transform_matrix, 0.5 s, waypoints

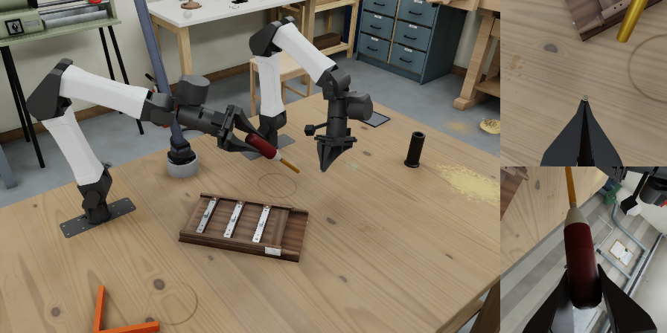R 318 61 232, 72 64 -26, -39 69 61, 35. L 353 268 88, 29 -28 -92, -96 -8 -27, 2. Camera 1027 -464 782, -67 47 -58, 59 81 -2
right matrix: -0.573 -0.393 0.719 0.318 0.337 0.686 0.644 0.061 -0.747 0.612 -0.261 0.232; gripper: 0.035
left matrix: 0.001 -0.958 0.288 0.353 -0.957 -0.084 -0.278 0.268 0.290 -0.275 -0.917 0.088; gripper: 0.002

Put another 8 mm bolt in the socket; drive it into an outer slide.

right matrix: -0.572 -0.394 0.719 0.318 0.337 0.687 0.644 0.061 -0.748 0.611 -0.260 0.232; gripper: 0.030
left matrix: 0.007 -0.965 0.261 0.333 -0.937 -0.097 -0.336 0.216 0.350 -0.242 -0.905 0.095; gripper: 0.000
